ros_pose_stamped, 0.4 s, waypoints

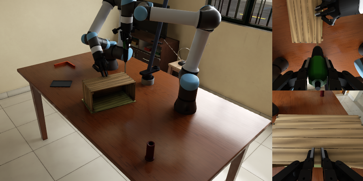R 390 -34 943, 14 70 -70, 98 -19 0, 14. L 241 6 1123, 1 0 -100, -20 -98 0, 33. Camera 1223 1163 1638, -60 -63 -49, -74 67 4
right_pose: {position: {x: 0.3895, y: -0.0344, z: 0.9427}, orientation: {x: -0.713, y: -0.586, z: -0.298, w: 0.244}}
right_gripper: {position: 0.0141}
left_pose: {position: {x: 0.2408, y: 0.0057, z: 1.1228}, orientation: {x: 0.995, y: -0.099, z: 0.006, w: 0.000}}
left_gripper: {position: 0.0327}

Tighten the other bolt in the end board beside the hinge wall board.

right_pose: {position: {x: 0.3894, y: -0.0342, z: 0.9407}, orientation: {x: -0.714, y: -0.586, z: -0.296, w: 0.243}}
left_pose: {position: {x: 0.2405, y: 0.0056, z: 1.1193}, orientation: {x: 0.995, y: -0.100, z: 0.004, w: 0.002}}
left_gripper: {position: 0.0229}
